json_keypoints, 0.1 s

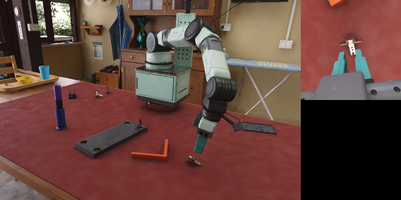R 452 385 834, 2 -20 -98, -99 -13 0, 20. Camera 1125 572 1240, -82 -47 -33, -51 86 2
{"arm": {"points": [449.7, 409.6, 951.4, 472.3, 387.9, 833.8, 432.5, 382.7, 834.0]}}

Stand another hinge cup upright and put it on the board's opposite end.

{"arm": {"points": [445.4, 432.2, 926.7, 470.9, 392.9, 814.4, 431.1, 387.7, 814.3]}}
